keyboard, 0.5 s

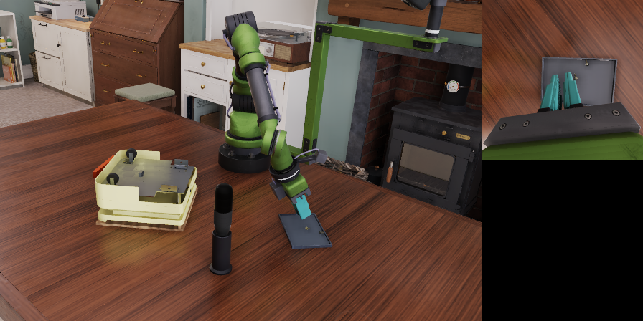R 178 557 991, 41 89 21, 35 6 -94, 11. Camera 1362, 2 40 92, 100 -5 0

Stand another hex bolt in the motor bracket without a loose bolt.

> a2 r6 w12 i3 q5 l14
